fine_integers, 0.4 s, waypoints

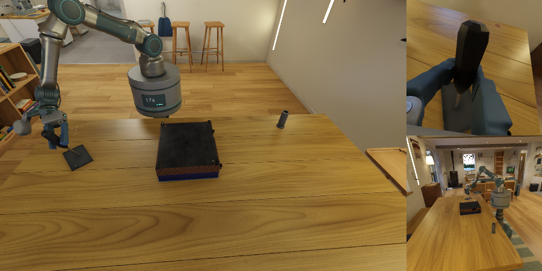R 619 -357 892, 80 26 -54, 21 -97 -16, 31. Base. Camera 1224 226 1467, -74 7 -67, 7 100 2
61870,-35652,89182,-25618,-1624,-13576,3137,0,0,0

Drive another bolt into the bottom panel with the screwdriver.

61931,-34659,89213,-24398,-4908,-12657,40,-10,-14,0
